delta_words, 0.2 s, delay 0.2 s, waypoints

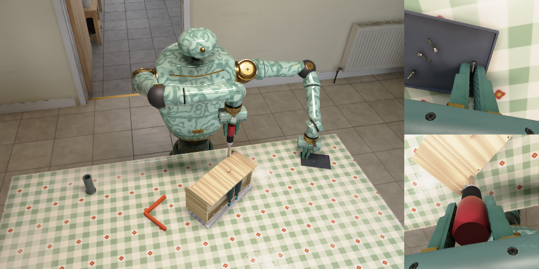R 133 991 1119, 0 100 0, -98 0 -19, 36. L 550 1302 1287, -1 100 0, -98 -1 19, 8. Base. Camera 1318, 1 67 74, 100 -1 0

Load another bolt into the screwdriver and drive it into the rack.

R down 4 near 1 tipaway 0 close 36 L down 2 tipaway 0 close 7 B500501500
